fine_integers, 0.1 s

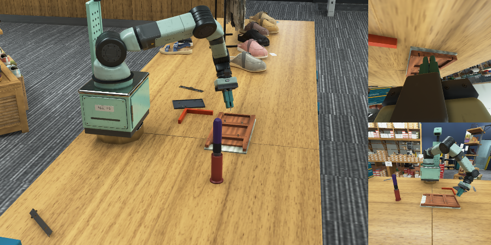R 421 270 55, 26 -47 -84, 87 49 0, 6. Camera 688 -1697 901, -21 88 -43, 97 23 -1
42090,27037,5457,13272,22611,-3884,602

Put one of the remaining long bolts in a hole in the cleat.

42240,26812,5408,13267,22618,-3900,376
